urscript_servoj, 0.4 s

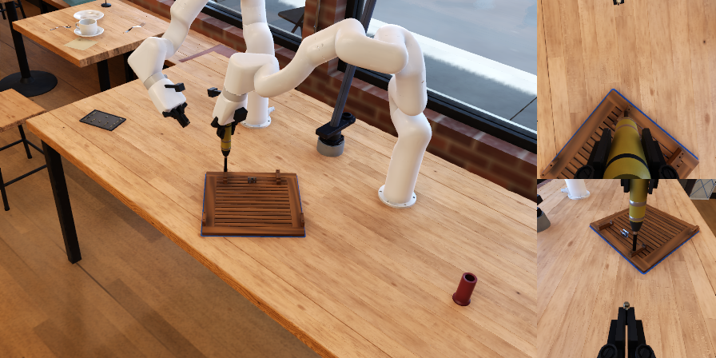R joints -37 8 7 133 40 79 -148, 404 -357 133, -7 79 -61, 100 9 0, 2. L joints 42 16 8 106 12 49 128, 408 -137 197, -3 -26 -96, -100 9 1, 33. Camera 1456 942 1137, -61 -52 -60, -68 73 6
servoj([-0.6481, 0.1351, 0.1231, 2.3233, 0.7012, 1.3701, -2.5745]) # right
rq_move(249) # right
servoj([0.7415, 0.2758, 0.1435, 1.8459, 0.2021, 0.8483, 2.2403]) # left
rq_move(160) # left

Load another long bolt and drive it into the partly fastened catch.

rq_move(255) # right
servoj([0.7422, 0.2682, 0.1426, 1.8301, 0.1974, 0.8728, 2.2465]) # left
rq_move(255) # left
